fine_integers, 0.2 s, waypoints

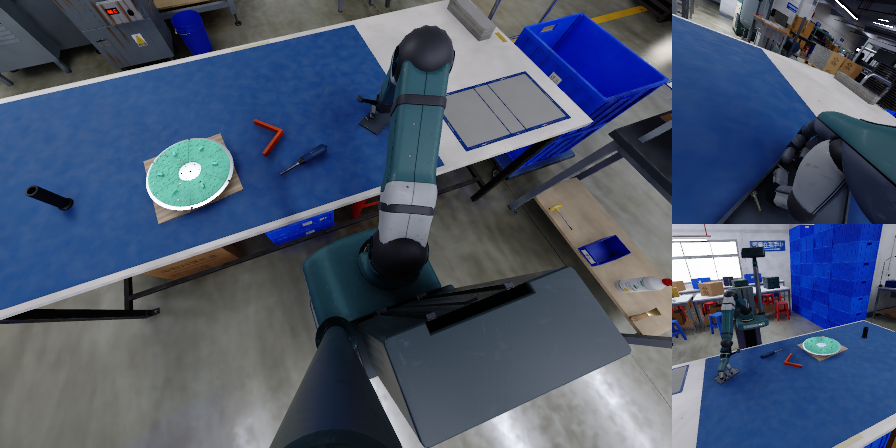R 683 -248 0, 25 15 -96, 73 -67 8, 3, tips 18 34 106, 18 60 107, 6 44 74. Base. Camera -8 155 716, 34 -12 -93, -33 -95 0
68341,-24767,-7,-28049,-12516,-4523,322,1787,3368,10604,1835,5998,10713,613,4383,7416,0,0,0

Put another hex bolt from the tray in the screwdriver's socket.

68310,-24685,-324,-28033,-12509,-4467,0,1781,3714,10519,1833,5706,10620,613,4383,7116,0,0,0
